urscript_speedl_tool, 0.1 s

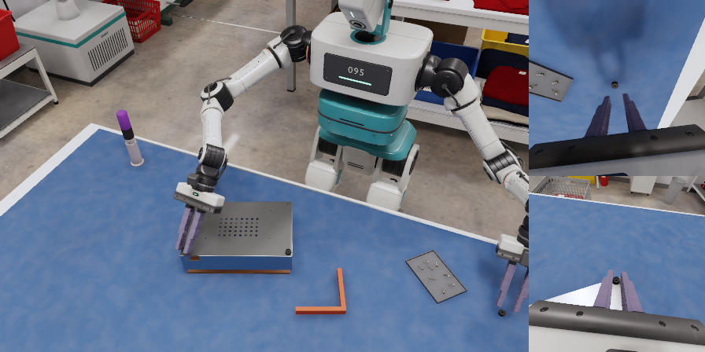R -267 994 752, -34 71 -62, -88 0 48, 16. L 562 1056 594, -21 86 -46, 91 0 -42, 27. Base. Camera 1111, -3 70 72, 100 5 0

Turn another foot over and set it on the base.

speedl(in_tool([0.000, 0.000, 0.000, 0.00, 0.00, 0.00]), a=5) # right
rq_move(230) # right
speedl(in_tool([0.005, -0.002, 0.009, 0.00, 0.00, 0.00]), a=5) # left
rq_move(201) # left
set_base([0.000, 0.000, 0.00])
